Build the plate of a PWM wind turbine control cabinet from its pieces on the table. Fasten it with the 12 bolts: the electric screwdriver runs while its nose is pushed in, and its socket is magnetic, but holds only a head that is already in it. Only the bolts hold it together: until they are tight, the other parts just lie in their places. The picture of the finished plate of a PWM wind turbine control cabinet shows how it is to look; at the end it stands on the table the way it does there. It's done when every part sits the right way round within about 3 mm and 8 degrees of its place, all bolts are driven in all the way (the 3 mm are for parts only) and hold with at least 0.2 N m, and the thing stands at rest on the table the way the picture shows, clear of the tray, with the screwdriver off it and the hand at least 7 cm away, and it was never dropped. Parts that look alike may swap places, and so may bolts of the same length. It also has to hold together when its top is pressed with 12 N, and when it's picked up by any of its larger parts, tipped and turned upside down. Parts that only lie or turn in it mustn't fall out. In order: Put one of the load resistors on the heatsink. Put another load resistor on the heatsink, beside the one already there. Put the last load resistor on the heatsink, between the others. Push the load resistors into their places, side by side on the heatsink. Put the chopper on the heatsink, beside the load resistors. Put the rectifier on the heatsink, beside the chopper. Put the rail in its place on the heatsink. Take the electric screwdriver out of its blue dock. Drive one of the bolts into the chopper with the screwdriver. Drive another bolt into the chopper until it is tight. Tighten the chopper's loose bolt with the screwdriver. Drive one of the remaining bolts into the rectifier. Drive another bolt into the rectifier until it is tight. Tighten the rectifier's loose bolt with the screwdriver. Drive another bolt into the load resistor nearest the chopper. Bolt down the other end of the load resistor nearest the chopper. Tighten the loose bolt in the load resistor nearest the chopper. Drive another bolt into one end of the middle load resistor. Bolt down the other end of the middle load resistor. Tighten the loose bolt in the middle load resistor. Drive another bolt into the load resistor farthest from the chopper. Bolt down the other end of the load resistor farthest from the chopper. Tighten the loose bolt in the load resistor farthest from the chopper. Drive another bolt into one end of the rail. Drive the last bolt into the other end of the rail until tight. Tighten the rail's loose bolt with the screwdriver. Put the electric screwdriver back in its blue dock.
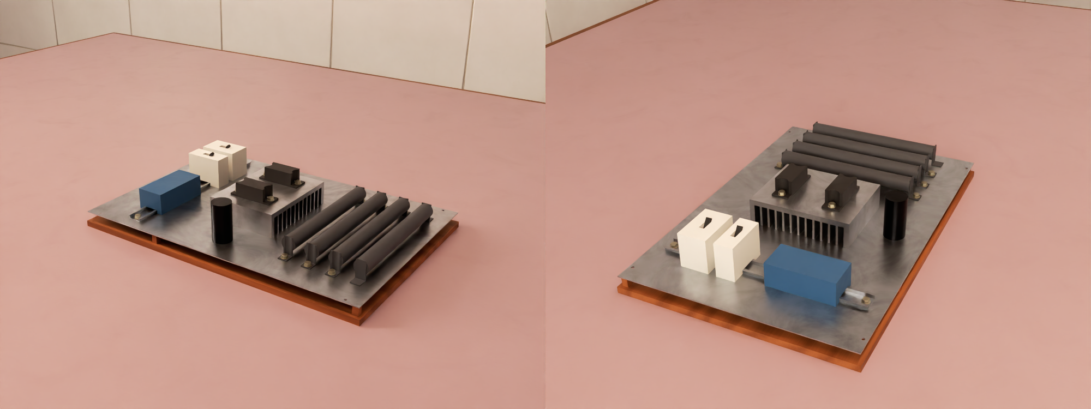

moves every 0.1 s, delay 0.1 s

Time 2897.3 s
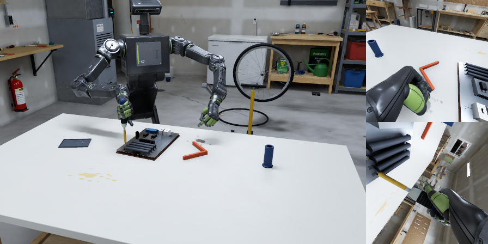C521 R418633602455525415589505454000t565596578i521530571m505529561r489528556l473537570e352618689 L518656640437577491474490596000t521456580i517453624m506456574r490460566l478462560e546594741

hold
hold
hold
hold
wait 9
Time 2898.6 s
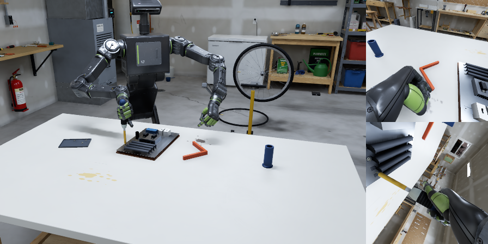C521 R418634602455525415589505454000t565596578i521530571m505529561r489528556l473537570e352618689 L518656640437577491474490596000t521456580i517453624m506456574r490460566l478462560e546594741

hold
hold
hold
hold
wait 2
